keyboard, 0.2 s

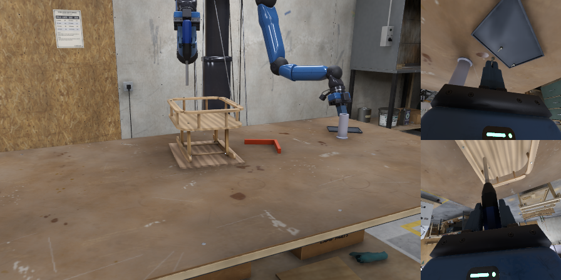R -84 4 1329, 2 80 -60, 100 1 6, 36. L 615 345 1622, 16 91 -39, 90 3 44, 2. Base. Camera 406, 0 26 96, 100 0 0

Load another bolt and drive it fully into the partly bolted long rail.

R> d47 f7 w1 i1 q8 x36 L> a32 r27 s1 k2 q5 j8 x2
